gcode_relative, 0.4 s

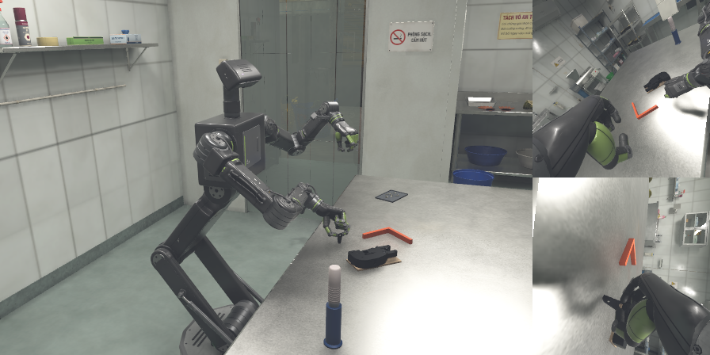R 449 2 35, 46 -57 -69, 78 63 0, 5, tips 18 33 106, 19 61 107, 7 45 63, -10 43 56, -22 42 51. L 402 299 284, 16 -14 -98, -75 63 -21, 11, tips 18 -28 106, 18 -66 108, 6 -43 74, -10 -40 66, -22 -39 59. Base. Camera 762 -1513 749, -36 89 -30, 93 37 -2

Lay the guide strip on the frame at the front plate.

T1 G91 G1 X-9.8 Y11.5 Z1.9 A-10.1 B-7.9 C0.7 S0.0
T2 G91 G1 X-0.3 Y0.3 Z0.0 A0.0 B0.0 C0.0 S11.1
